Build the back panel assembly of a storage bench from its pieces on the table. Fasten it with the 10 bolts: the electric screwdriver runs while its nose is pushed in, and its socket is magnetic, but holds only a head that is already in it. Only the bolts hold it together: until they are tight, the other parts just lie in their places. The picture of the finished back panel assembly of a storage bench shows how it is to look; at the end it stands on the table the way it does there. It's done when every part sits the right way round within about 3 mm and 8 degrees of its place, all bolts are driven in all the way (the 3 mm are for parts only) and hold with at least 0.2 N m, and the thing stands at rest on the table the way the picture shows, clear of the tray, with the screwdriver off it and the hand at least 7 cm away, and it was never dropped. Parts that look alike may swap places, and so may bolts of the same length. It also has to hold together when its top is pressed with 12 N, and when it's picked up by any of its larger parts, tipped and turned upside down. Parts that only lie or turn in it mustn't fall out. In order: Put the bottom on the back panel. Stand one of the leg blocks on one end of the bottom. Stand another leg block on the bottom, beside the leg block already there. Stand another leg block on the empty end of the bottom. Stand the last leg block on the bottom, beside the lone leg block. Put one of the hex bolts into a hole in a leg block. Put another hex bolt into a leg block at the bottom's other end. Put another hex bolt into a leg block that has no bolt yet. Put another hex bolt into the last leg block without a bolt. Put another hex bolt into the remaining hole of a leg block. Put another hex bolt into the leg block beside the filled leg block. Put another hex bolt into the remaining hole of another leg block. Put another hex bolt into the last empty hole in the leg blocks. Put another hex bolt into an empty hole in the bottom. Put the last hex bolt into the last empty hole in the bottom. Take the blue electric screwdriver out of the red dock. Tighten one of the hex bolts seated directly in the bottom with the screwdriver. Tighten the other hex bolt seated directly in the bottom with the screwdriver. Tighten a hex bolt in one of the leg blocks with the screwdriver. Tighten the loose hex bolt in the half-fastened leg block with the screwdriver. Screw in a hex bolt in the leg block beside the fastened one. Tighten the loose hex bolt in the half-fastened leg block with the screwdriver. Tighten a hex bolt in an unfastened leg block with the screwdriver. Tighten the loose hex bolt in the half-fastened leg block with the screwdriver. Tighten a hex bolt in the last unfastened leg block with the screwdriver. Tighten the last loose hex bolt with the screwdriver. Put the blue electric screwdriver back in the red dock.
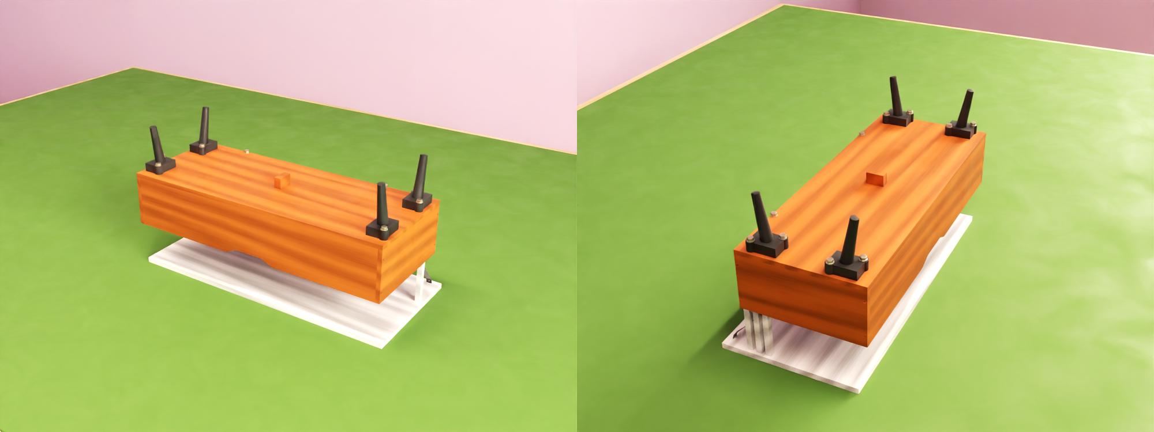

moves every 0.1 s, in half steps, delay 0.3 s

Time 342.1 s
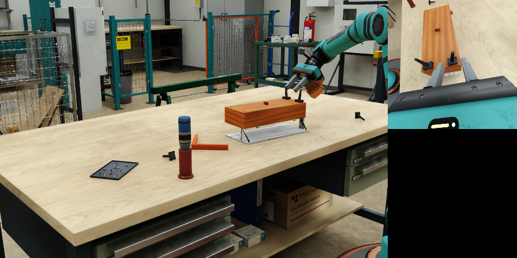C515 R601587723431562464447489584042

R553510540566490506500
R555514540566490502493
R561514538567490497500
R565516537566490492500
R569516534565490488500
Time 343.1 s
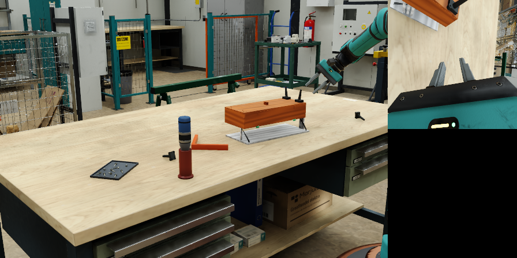C515 R627592741432571520434430528035

R591520516554488461500
R594520513551488458500
R597524506546488455500
R600524504543490452500
R601526499541490450500
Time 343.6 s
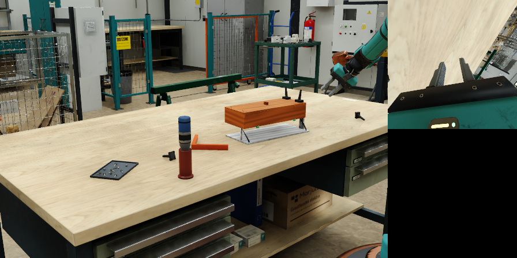C515 R647597747447572546417445492035

R599530493538490447500
R594532489532492448500
R583532485525494452500
R563534488518496465500
R541536490510496475500
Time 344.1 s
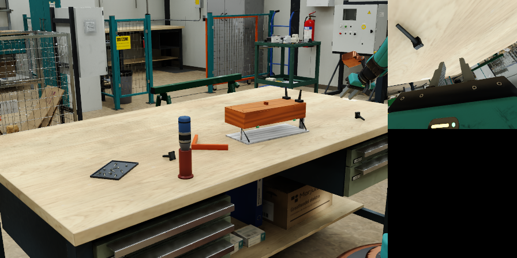C515 R669603747470569565405485472035

R521530493
R507520496
R501510498
hold
hold
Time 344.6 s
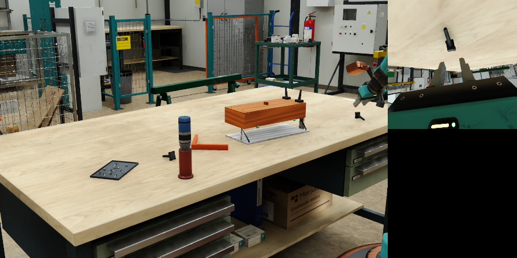C515 R681611745483567572406510468035

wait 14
R500498498
R500506498500500498500
R499518496
R499532496
R499540496
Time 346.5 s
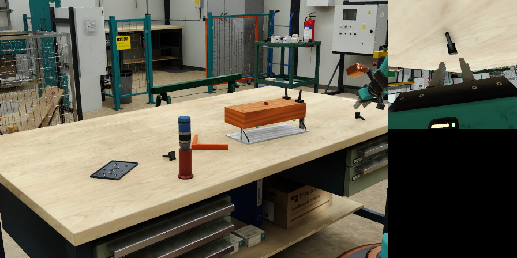C515 R681613745483568572406510468035

R500536498500498500500
R500528498
R500516498
R499510496
R499504496
